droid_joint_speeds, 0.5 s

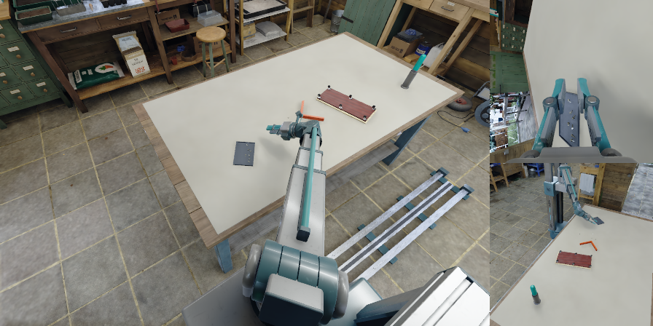R joints 50 72 108 107 65 -62 -28, 652 -427 81, 82 27 -51, -33 -50 -80, 17. Torso joints 680. Base. Camera 18 130 902, 51 -33 -79, -54 -84 0

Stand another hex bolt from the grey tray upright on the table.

[-0.09, -0.15, -0.056, -0.056, 0.47, 0.34, 0.89, 0.82, 0.000, 0.000, 0.000, 0.000]
